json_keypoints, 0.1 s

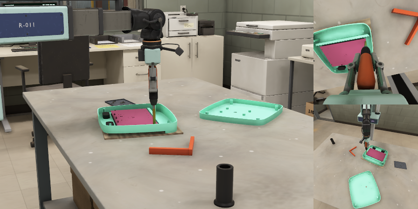R 669 168 169, 2 3 -100, -36 -93 -4, 30. Base. Camera 56 -1239 473, 40 89 -23, 91 -41 -1
{"arm": {"points": [666.2, 163.9, 288.9, 677.5, 191.0, 170.0, 659.8, 144.6, 168.1]}, "base": [0.0, 0.0, 0.000]}

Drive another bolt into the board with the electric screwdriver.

{"arm": {"points": [668.3, 157.3, 287.6, 677.1, 184.7, 169.4, 663.0, 148.0, 166.4]}, "base": [0.0, 0.1, 0.000]}
